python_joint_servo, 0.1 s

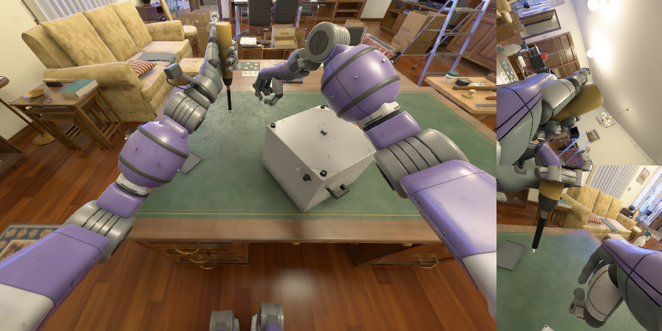R joints 92 20 -41 72 66 -72 -7, 656 -43 247, 0 21 -98, 74 65 14, 2, tips 18 35 106, 18 59 108, 6 43 74, -10 40 66. L joints 65 22 -32 100 1 -11 137, 637 10 414, 30 -88 38, -94 -34 -6, 0, tips 66 -95 79, 21 -32 76, 5 -28 62, -11 -27 53. Torso joints 419. Base. Head 0 51. Camera 167 0 534, 63 0 -78, 1 -100 0
right.servo_j([1.603, 0.355, -0.711, 1.249, 1.153, -1.258, -0.114])
right.gripper.move(0.002)
right.move_thumb(0.018, 0.035, 0.106)
right.move_index(0.018, 0.059, 0.108)
right.move_middle(0.006, 0.043, 0.074)
right.move_ring(-0.010, 0.040, 0.066)
left.servo_j([1.130, 0.376, -0.566, 1.743, 0.024, -0.196, 2.398])
left.gripper.move(0.000)
left.move_thumb(0.066, -0.095, 0.079)
left.move_index(0.021, -0.032, 0.076)
left.move_middle(0.005, -0.028, 0.062)
left.move_ring(-0.011, -0.027, 0.053)
torso.move(0.419)
base.move(0.000, 0.000, 0.000)
head.move(0.008, 0.893)

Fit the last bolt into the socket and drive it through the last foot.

right.servo_j([1.602, 0.355, -0.711, 1.250, 1.154, -1.258, -0.114])
right.move_index(0.018, 0.059, 0.107)
right.move_ring(-0.010, 0.040, 0.065)
left.servo_j([1.134, 0.379, -0.570, 1.746, 0.026, -0.201, 2.398])
left.move_thumb(0.064, -0.095, 0.080)
left.move_index(0.021, -0.032, 0.073)
left.move_middle(0.005, -0.029, 0.061)
left.move_ring(-0.011, -0.029, 0.051)
base.move(-0.008, -0.035, 0.000)
head.move(0.008, 0.891)
